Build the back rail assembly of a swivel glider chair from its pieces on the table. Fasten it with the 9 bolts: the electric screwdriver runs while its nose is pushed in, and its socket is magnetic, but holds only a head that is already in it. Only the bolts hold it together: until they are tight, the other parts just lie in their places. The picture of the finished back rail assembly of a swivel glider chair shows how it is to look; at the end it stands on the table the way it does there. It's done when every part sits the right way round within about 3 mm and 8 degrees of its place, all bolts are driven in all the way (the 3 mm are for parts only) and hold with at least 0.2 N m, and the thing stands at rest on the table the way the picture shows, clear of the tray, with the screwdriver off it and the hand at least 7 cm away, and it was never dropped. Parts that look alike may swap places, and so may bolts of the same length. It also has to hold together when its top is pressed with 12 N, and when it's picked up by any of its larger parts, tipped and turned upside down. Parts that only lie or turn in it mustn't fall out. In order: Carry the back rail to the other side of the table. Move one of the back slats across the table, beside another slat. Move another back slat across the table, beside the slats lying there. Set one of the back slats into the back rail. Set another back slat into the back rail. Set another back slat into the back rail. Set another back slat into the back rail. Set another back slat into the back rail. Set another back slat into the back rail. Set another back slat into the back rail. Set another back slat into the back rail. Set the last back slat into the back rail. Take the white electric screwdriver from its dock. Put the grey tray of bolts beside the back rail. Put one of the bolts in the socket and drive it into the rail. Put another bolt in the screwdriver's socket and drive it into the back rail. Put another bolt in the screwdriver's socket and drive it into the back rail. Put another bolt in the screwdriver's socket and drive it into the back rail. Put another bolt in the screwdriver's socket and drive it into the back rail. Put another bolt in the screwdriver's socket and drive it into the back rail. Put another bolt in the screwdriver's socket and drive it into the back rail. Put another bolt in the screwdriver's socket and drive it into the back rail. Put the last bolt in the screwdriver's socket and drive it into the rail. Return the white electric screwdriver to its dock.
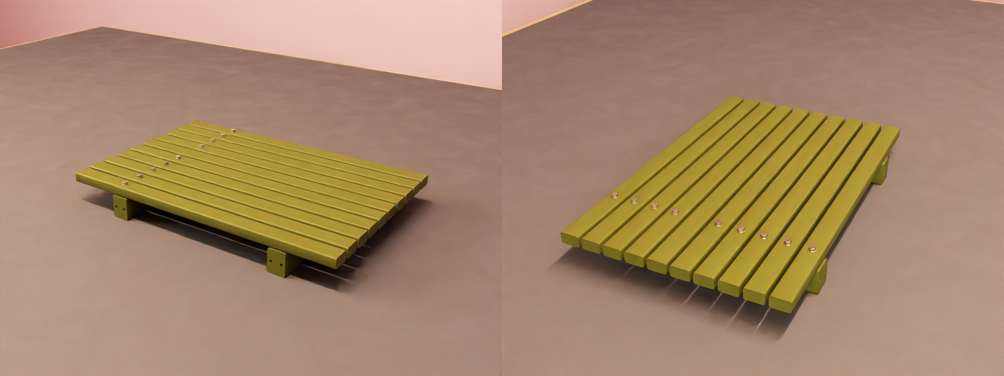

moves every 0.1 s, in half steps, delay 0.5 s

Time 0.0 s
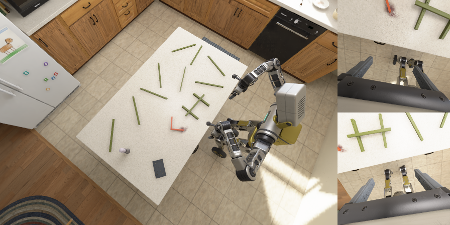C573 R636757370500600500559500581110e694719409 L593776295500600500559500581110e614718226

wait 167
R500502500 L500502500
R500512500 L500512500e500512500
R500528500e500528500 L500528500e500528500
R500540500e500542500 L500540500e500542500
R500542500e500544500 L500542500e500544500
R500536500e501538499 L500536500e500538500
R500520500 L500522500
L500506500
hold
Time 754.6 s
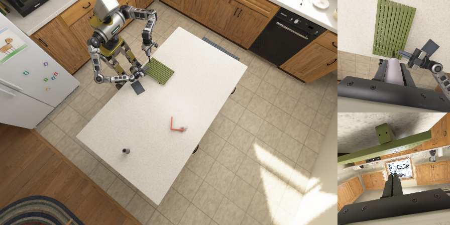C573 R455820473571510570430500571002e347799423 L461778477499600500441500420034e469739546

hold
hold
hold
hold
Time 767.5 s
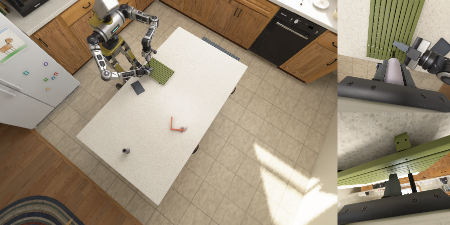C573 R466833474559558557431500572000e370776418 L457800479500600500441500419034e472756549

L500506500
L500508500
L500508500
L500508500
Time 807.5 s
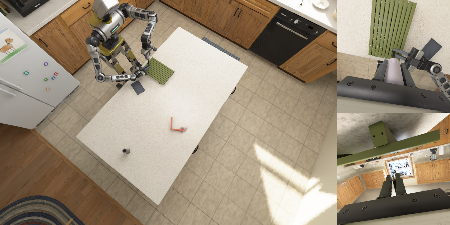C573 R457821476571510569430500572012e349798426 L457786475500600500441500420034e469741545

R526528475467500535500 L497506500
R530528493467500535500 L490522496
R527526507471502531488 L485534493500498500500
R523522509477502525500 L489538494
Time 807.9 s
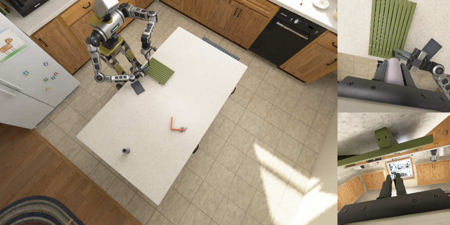C573 R455822472571513569430500572012e347798425 L457786475500600500441500420034e469741545

R515522507483500517500 L494534497
R510522504491500508500 L499526499
R503518503 L500516500
R499510501
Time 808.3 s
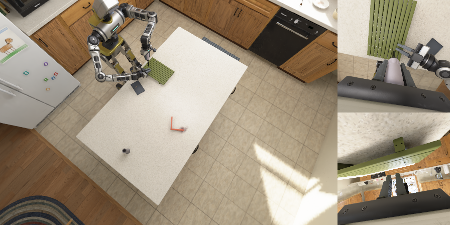C573 R460827469564545562430500572012e356783417 L456790474500600500441500419034e469742545

hold
L500498500
hold
hold
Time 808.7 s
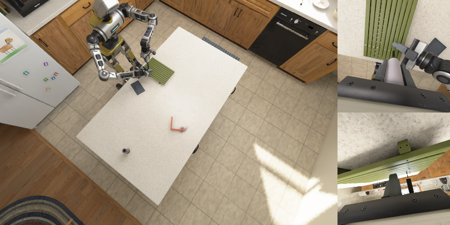C573 R463832470559558557431500572000e367774416 L455797473500600500441500419034e469747544

hold
hold
hold
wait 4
L499498501
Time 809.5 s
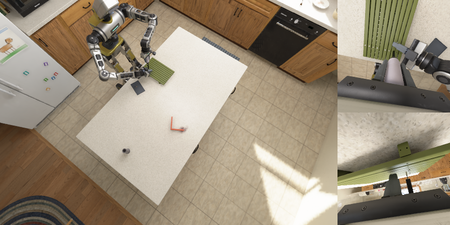C573 R463833470559558557431500572000e367775417 L455797473500600500441500419034e469747544

L493502507
L490506510
L493504507
L499502504
L500502503
L501504501
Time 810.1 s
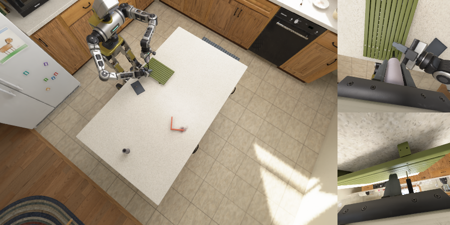C573 R463833470559558557431500572000e367775417 L454798474500600500441500419034e470747544

L500506500
L500508500
hold
hold
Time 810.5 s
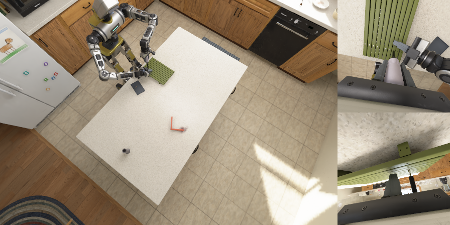C573 R463833470559558557431500572000e367775417 L454799475500600500441500419034e470748545

hold
hold
hold
L500502500
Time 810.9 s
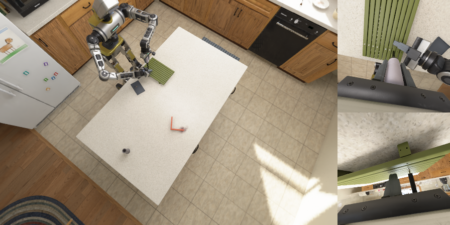C573 R463833470559558557431500572000e367775417 L454800475500600500441500419034e470749545

L500506500
L500506500
L500502500
L500504500
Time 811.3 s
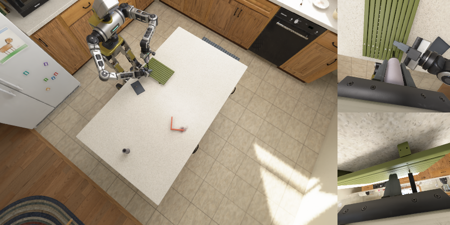C573 R463833470559558557431500572000e367775417 L454800475500600500441500419034e470749545

L500506500
L500508500
L500508500
hold
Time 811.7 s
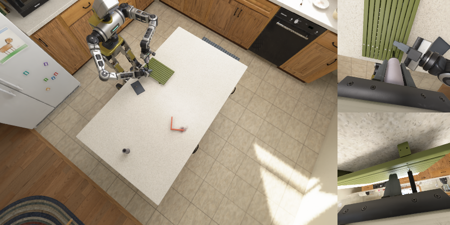C573 R463833470559558557431500572000e367775417 L454802475500600500441500419034e470750545

L500508500
hold
L500508500
L500508500
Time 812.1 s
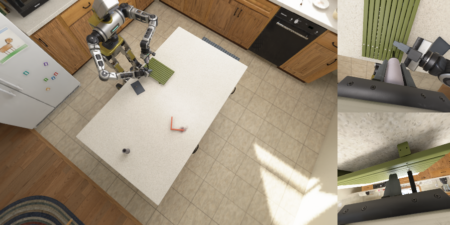C573 R463833470559558557431500572000e367775417 L454802475500600500441500419034e470750545

hold
L500510500
hold
hold
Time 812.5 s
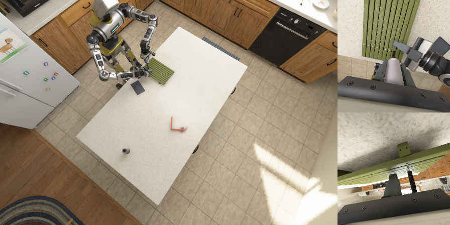C573 R463833470559558557431500572000e367775417 L454802475500600500441500419034e470750545

hold
hold
hold
hold
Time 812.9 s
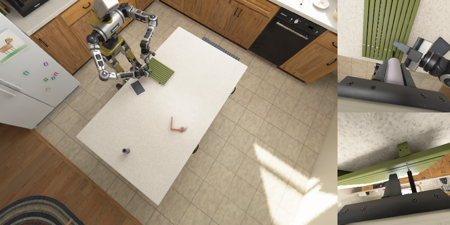C573 R463833470559558557431500572000e367775417 L454802475500600500441500419034e470750545

hold
L499510501
L499512501
hold
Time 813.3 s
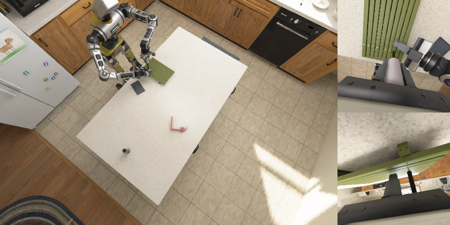C573 R463833470559558557431500572000e367775417 L454802475500600500441500419034e470750545

L500510500500500503500
hold
hold
hold
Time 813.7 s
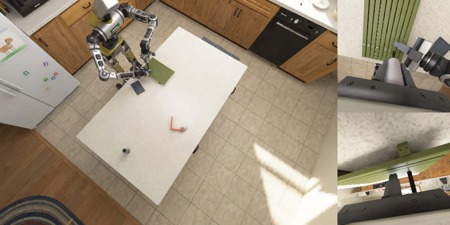C573 R463833470559558557431500572000e367775417 L454802475501600500441500419034e470750545

hold
hold
Le500536500
L497512500
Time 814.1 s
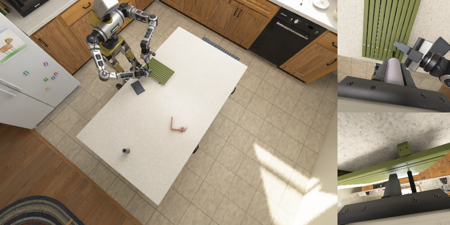C573 R463833470559558557431500572000e367775417 L454803475500600500441500419034e470750545

R501500499
L497510500
hold
hold
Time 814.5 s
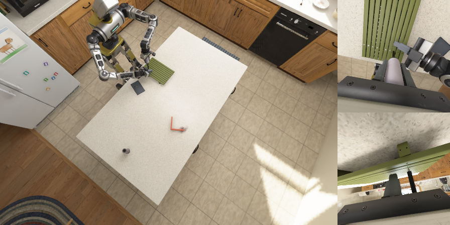C573 R463833470559558557431500572000e367776416 L454802475500600500441500419034e470753545

hold
hold
L499512499
hold
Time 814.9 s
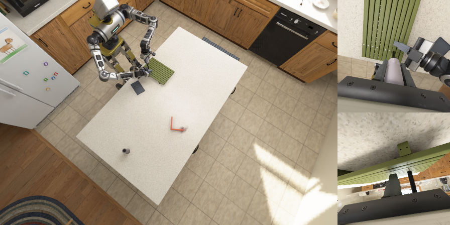C573 R463833470559558557431500572000e367776416 L454802475500600500441500419034e470754545

hold
hold
hold
L499512501
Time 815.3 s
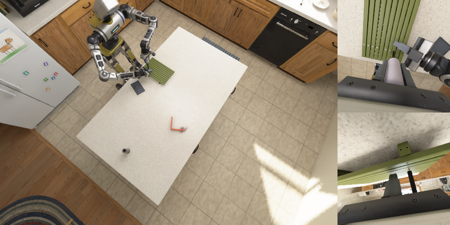C573 R463833470559558557431500572000e367776416 L454803475500600500441500419034e470754545

hold
L499514501
hold
hold
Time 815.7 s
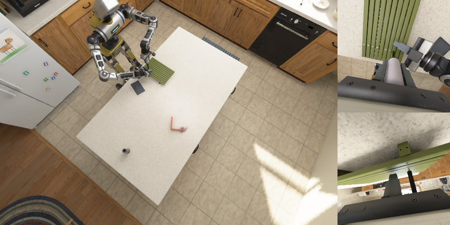C573 R463833470559558557431500572000e367776416 L454803475500600500441500419034e470754545

L499514499
hold
hold
hold
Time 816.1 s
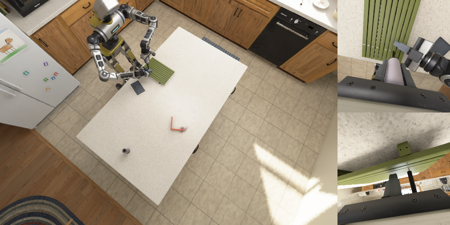C573 R463833470559558557431500572000e367776416 L454803475500600500441500419034e470754545

hold
hold
hold
L499512501
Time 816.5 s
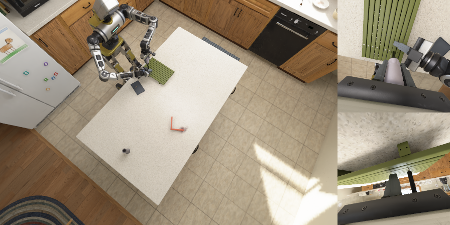C573 R463833470559558557431500572000e367776416 L454803475500600500441500419034e470754545

hold
hold
hold
hold
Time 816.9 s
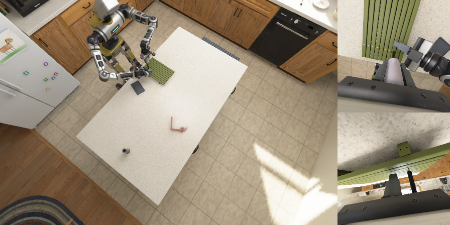C573 R463833470559558557431500572000e367776416 L454803475500600500441500419034e470754545

hold
hold
hold
hold
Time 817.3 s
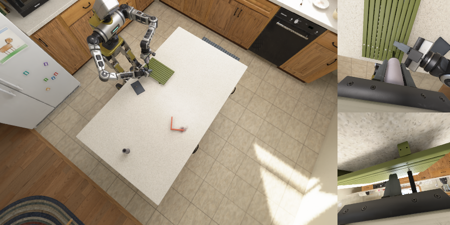C573 R463833470559558557431500572000e367776416 L454803475500600500441500419034e470754545

Le499534499
L497508500
L497504500
L497504500
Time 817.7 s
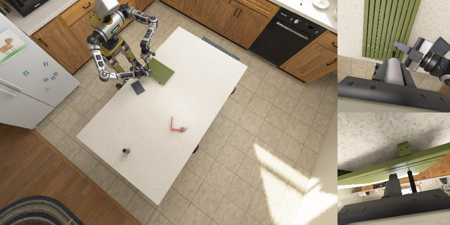C573 R463833470559558557431500572000e367776416 L454803475500600500441500419034e470754545

hold
L500506500
hold
hold
